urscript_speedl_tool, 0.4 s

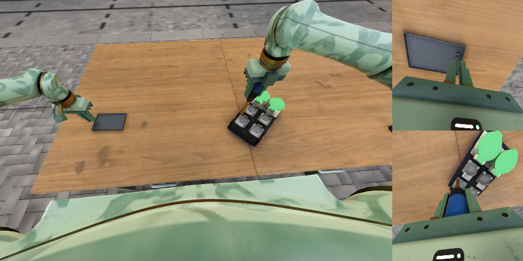R 207 361 338, -1 100 2, 100 0 9, 36. L -487 513 322, -1 100 -1, -100 -1 -1, 9. Base. Camera 561, 0 89 46, 100 0 0

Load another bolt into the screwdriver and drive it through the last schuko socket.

speedl(in_tool([0.000, 0.000, 0.000, 0.00, 0.00, 0.00]), a=5) # right
rq_move(194) # right
speedl(in_tool([0.000, 0.000, 0.000, 0.00, 0.00, 0.00]), a=5) # left
rq_move(233) # left
set_base([0.000, 0.000, 0.000])
